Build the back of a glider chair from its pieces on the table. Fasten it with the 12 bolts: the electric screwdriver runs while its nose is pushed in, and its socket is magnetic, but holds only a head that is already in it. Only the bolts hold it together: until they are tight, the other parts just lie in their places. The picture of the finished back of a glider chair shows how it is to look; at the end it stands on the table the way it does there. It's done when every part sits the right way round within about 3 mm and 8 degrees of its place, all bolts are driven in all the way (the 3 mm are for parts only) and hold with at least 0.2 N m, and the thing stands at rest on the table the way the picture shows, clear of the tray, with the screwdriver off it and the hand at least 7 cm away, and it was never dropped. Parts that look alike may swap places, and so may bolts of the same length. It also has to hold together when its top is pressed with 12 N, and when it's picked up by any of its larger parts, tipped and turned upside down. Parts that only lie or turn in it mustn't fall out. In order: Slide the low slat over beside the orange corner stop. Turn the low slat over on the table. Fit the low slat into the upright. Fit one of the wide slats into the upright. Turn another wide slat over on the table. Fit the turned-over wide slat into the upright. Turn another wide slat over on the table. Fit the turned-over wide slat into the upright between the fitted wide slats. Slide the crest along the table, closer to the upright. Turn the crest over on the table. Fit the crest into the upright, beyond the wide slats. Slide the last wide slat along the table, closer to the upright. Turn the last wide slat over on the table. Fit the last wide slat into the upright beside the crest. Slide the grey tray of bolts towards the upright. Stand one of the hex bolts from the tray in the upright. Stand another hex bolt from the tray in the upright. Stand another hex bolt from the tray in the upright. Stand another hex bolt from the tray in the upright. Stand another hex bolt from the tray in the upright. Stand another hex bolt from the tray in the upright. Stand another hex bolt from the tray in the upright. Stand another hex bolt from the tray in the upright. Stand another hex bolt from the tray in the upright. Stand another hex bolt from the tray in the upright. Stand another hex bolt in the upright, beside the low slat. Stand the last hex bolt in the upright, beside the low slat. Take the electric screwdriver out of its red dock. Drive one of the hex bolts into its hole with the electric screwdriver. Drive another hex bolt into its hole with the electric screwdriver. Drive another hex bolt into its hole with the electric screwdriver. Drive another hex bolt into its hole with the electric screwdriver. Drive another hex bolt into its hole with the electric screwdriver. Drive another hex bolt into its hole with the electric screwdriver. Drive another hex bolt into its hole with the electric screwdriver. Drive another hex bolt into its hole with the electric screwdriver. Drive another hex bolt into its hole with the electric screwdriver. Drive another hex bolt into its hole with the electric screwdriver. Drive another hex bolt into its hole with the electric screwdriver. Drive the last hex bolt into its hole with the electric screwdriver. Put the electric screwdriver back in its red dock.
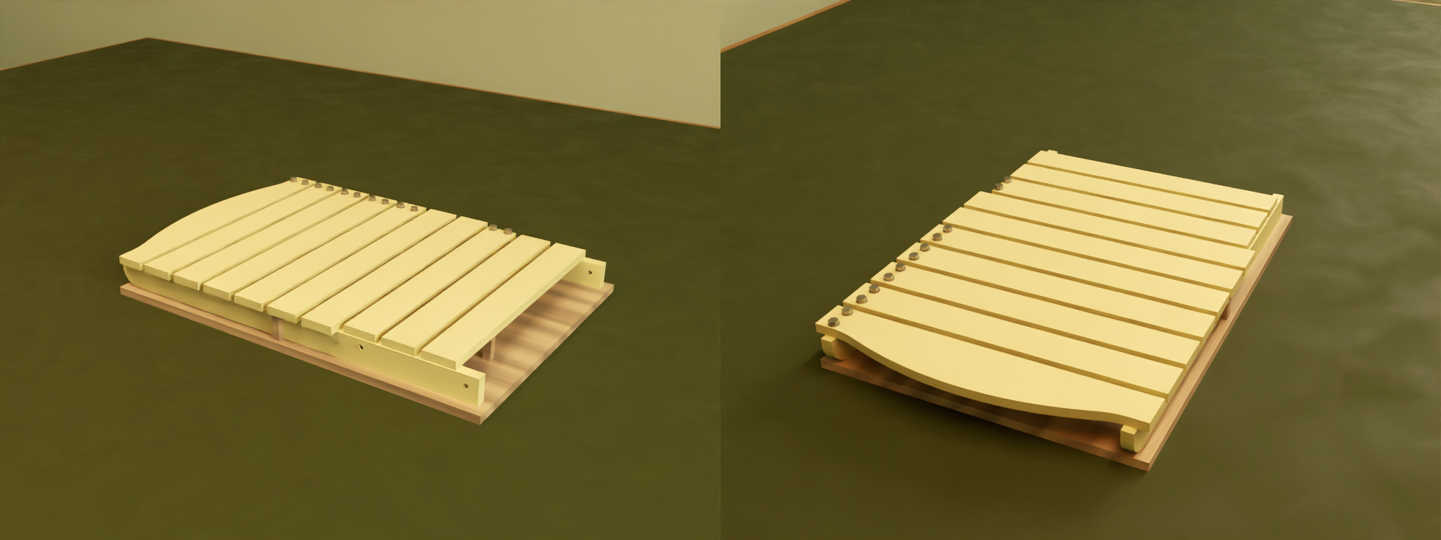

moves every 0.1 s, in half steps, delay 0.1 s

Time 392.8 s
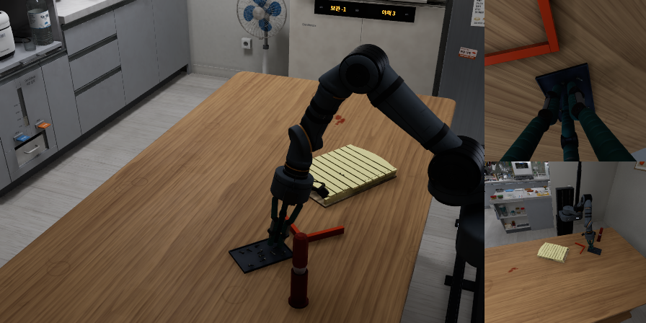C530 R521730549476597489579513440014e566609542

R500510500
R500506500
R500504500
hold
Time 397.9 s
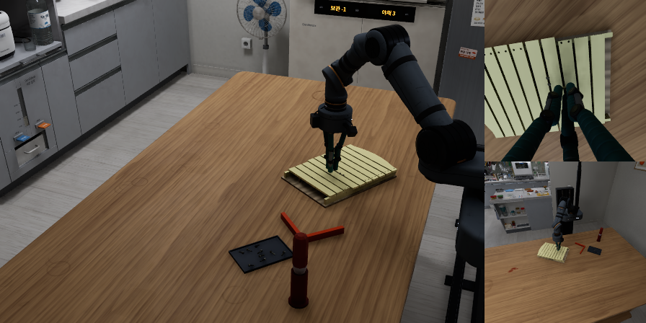C530 R567721632500600499462499407010e589612590

R508506517500508500500
hold
hold
hold
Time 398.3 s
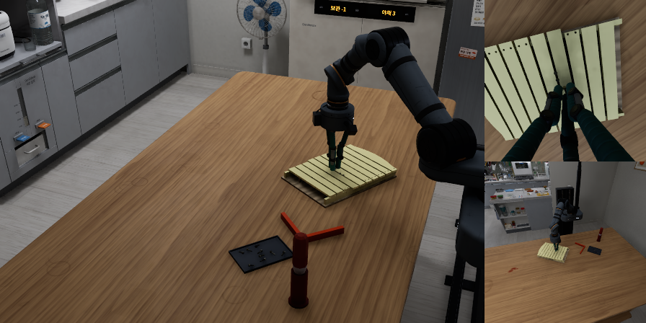C530 R569723636501600498458499409010e590614594

hold
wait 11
R501500501
R503502503
R505504506
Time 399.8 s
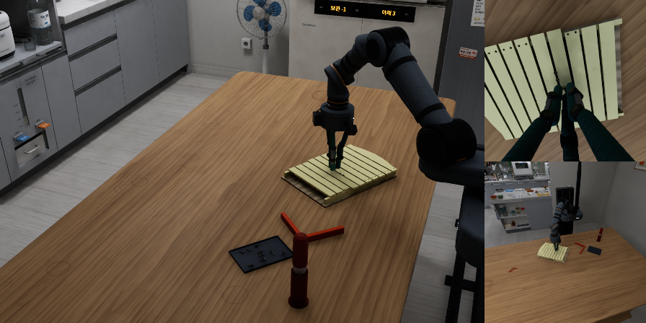C530 R569723636501600499458499409010e590614594

R507506507
R508508506499500499500
R507508504
R503508503
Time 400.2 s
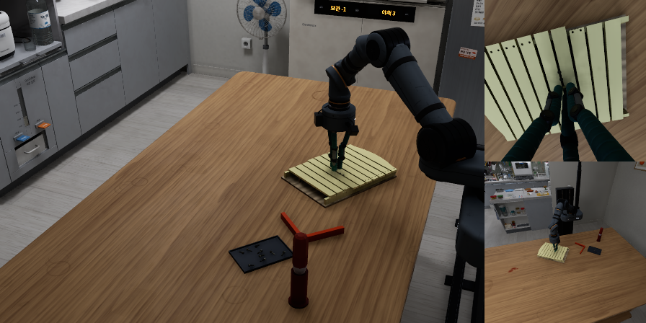C530 R571724637501600498458499409010e591615596

R501508501
R500506500
R500504500
R500504500
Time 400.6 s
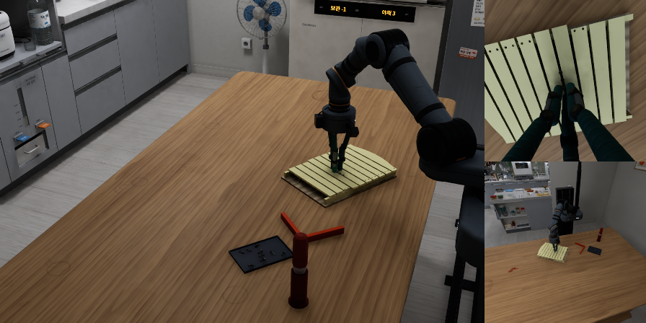C530 R571725638501600498458499409010e591616597

hold
R500502500
R500502500500500500505
R500500500500500500504
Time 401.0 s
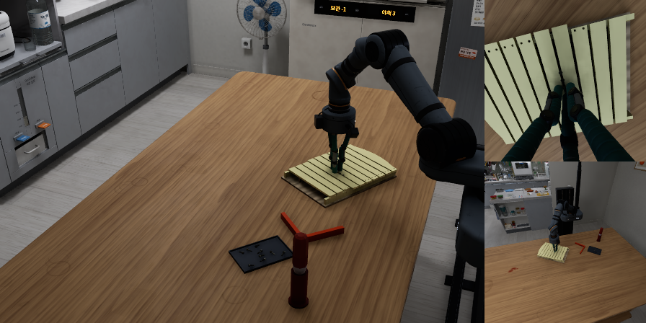C530 R571726638501600498458499409010e591616597

hold
hold
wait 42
R500498500
R499492499
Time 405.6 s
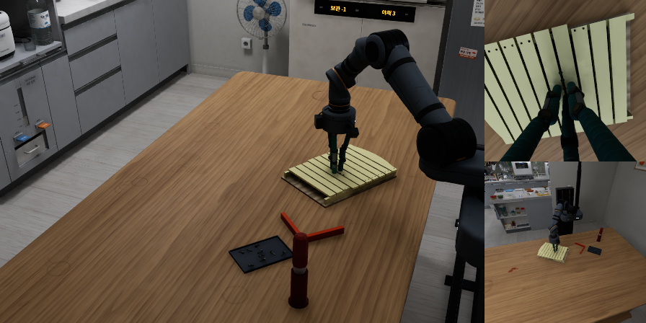C530 R571726638501600498458499409014e591616597

R499484496500498500500
R495478489501492501500
R489478474501484501500
R481482460501478501500
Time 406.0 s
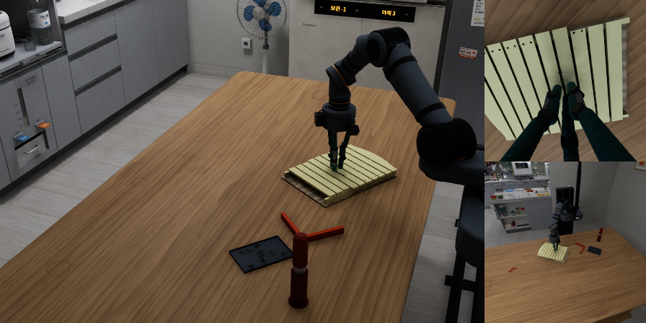C530 R571723637501600498460499408014e591614595

R475490450503470503500
R472496444503464503500e486482450
R472498441503464503500
R471498440503464503500
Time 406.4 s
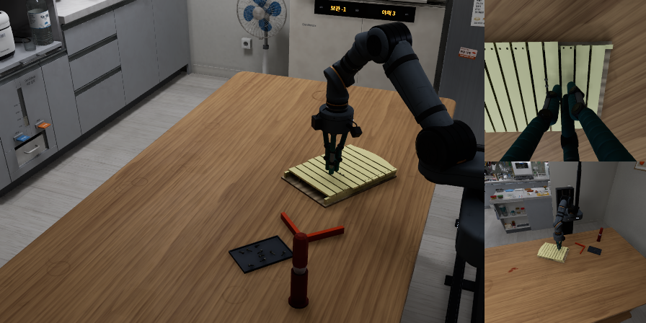C530 R566720626499600500480500402014e589609586

R470498443503462503500
R470500443501462504500
R468500440501464504500
R469498438501464504500
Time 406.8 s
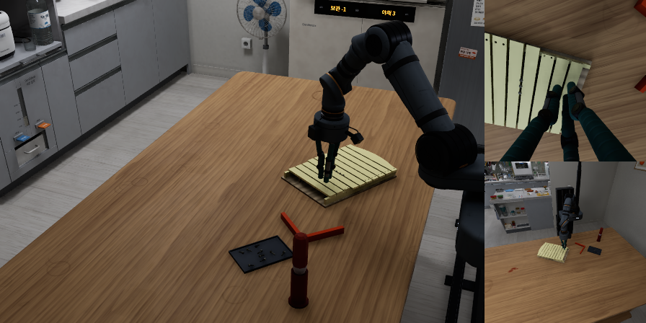C530 R559720614496600502508502400014e586605577

R469496435501464504500
R471496437500464506500
R469498438500462506500
R471500440500462506500
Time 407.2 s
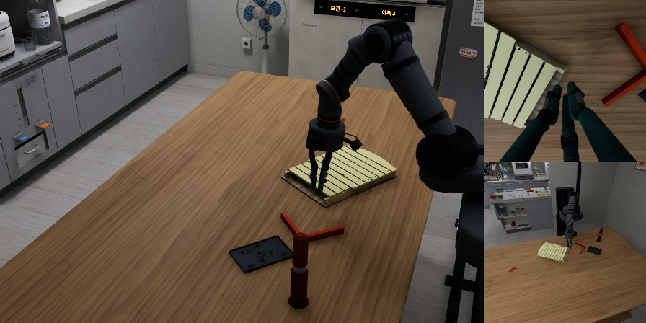C530 R552719600491600502535505406014e584602568

R471500437498464504500
R472498438498464504500
R471500440498464504500
R471500440497464506500
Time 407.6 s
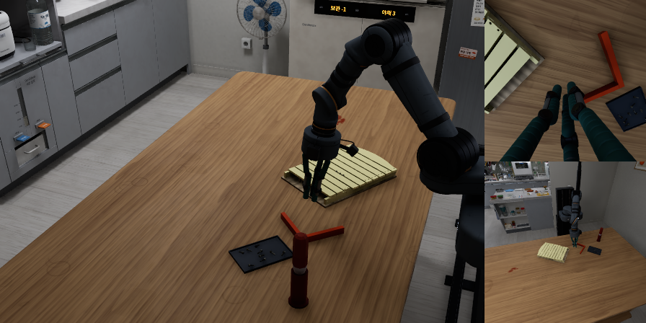C530 R546719587488599499559506420014e582600561

R469500441497464506500
R469498438497462506500
R468496440497462506500
R468496440497464506500
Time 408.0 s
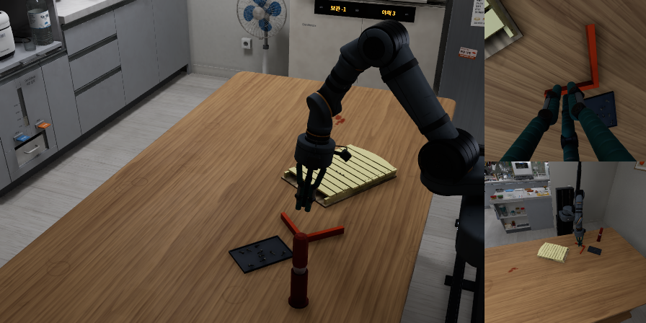C530 R540719574485599494579508439014e579600556

R469498441496464504500
R469500438496464504500
R469500435496464504500
R471500434496464504500
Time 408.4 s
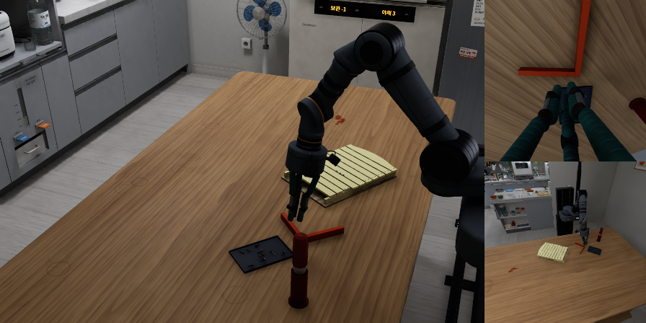C530 R533719560485598487592509463014e575600550

R471502437496464504500
R472512441496464504500
R473524445496466504500
R479530454497472503500
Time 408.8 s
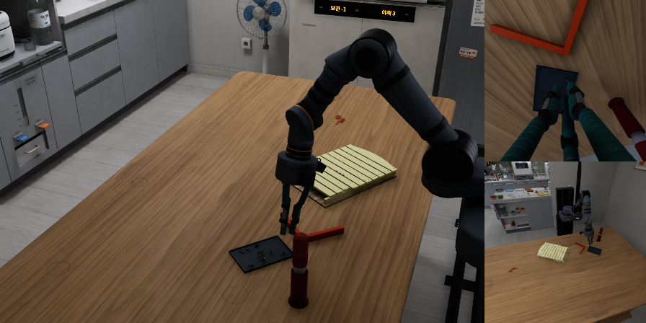C530 R526720547487597481599511489014e570602545

R484528468497480503500
R492520483497488503500
R497510494
hold
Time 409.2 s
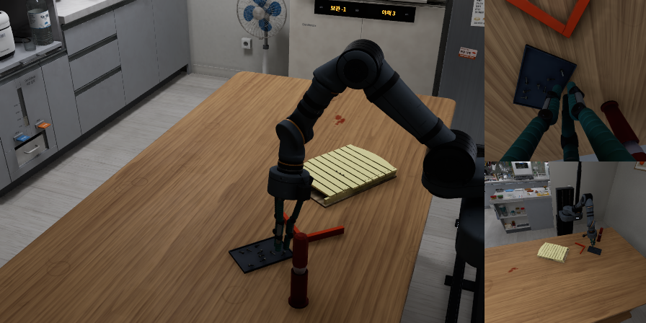C530 R523726539489597477599512505014e564607544

hold
hold
hold
hold
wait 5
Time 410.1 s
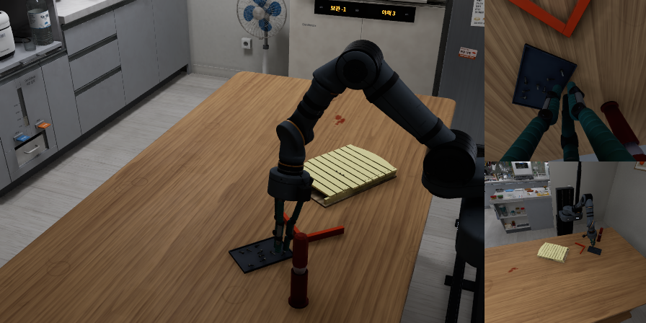C530 R523726539489597477599513505014e564607544

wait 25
R500500503
R501504504
R505508509500502500500
R510512513500504500500
R509516516500504500500
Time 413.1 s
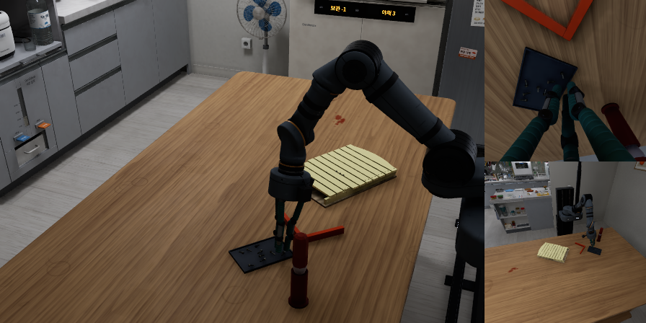C530 R524727540488597477599513504014e564608544

R508518514501504499500
R505518511
R503514506500502500500
R500512503
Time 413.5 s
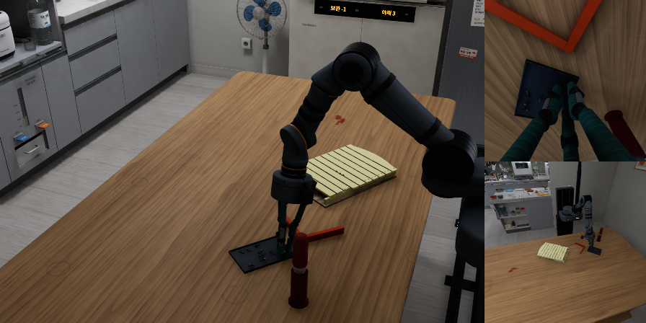C530 R525731543488597477599512502014e563610547

R501510501
R500508500
hold
R499502499
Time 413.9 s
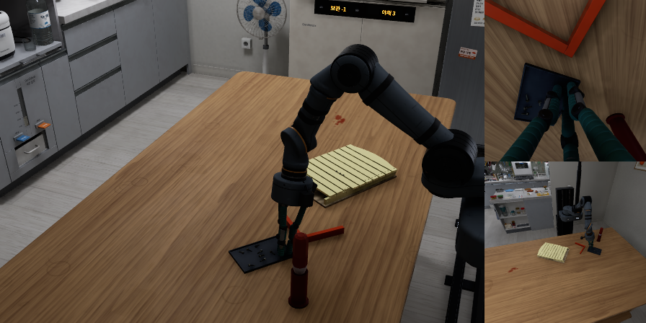C530 R525733544488597477599513501014e562611548

R499504499500500500495
hold
hold
hold
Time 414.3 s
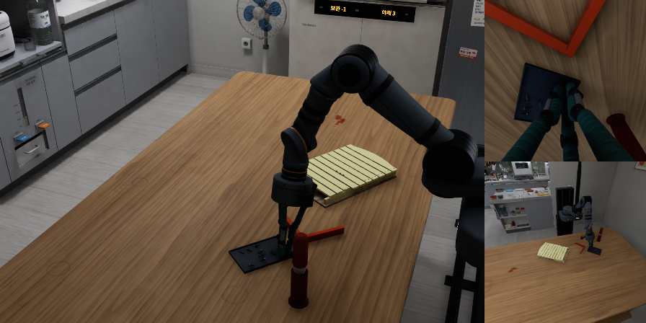C530 R525733544488597478599513502010e562611548

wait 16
R499500499
R500498500
R500492500
R503482503500502500500
R505470509500506500500
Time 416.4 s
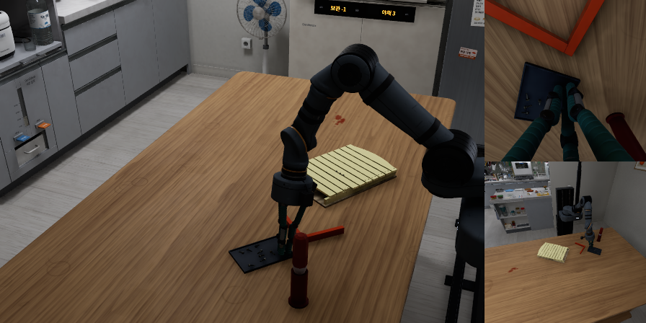C530 R525732543488597477599513501010e563611547

R509456521501514499500
R515450536503522497500
R521456549503528497500e540470504
R525470556503534497500
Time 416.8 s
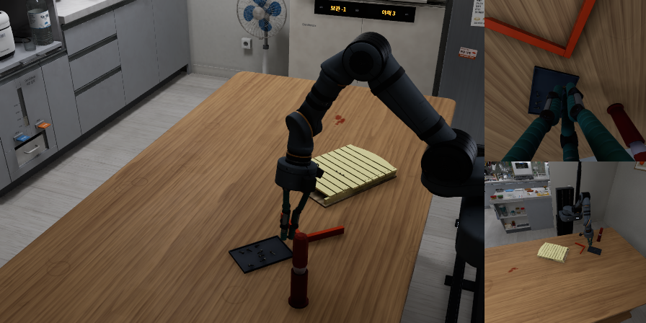C530 R528722549486597481599512489010e569604548

R525484559503536494500
R524494563503536494500
R525502562504536496500
R528504559504536496500
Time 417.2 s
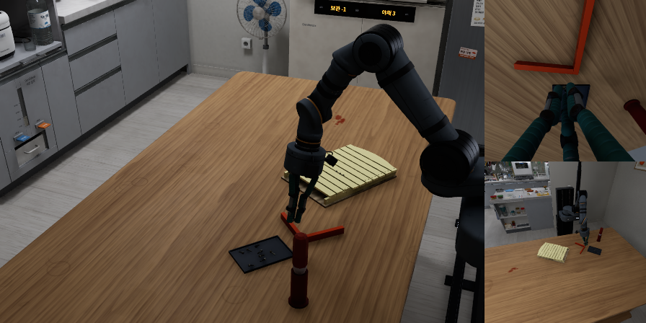C530 R533719562484598486593510463010e575601551

R528502559503536494500
R527502560503536494500
R522502561503536494500
R522500561502536496500
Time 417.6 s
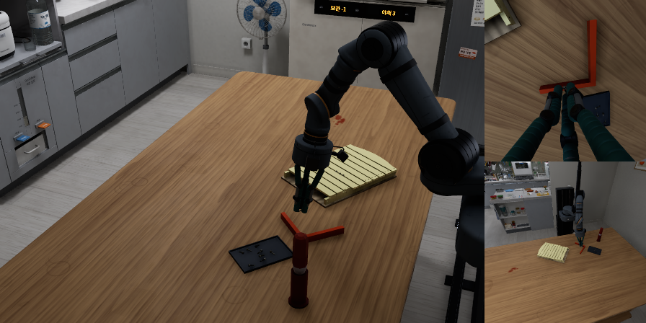C530 R539720575485599493579508440010e578600556

R524500560502536496500
R527500560503536494500
R525500559503536494500
R525500559500536494500
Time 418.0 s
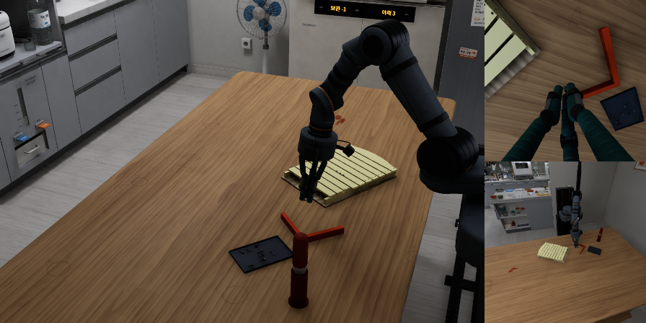C530 R544719588487599498561506421010e581601562

R527500560500536494500
R527502560502536496500
R527502557500536494500
R527502557500534494500
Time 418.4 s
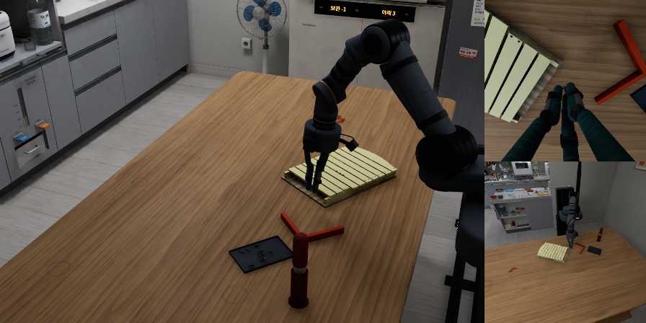C530 R550720601490600501537504407010e583603569

R525502559500534494500
R524500557499536496500
R524500557499536496500
R527502560499536496500
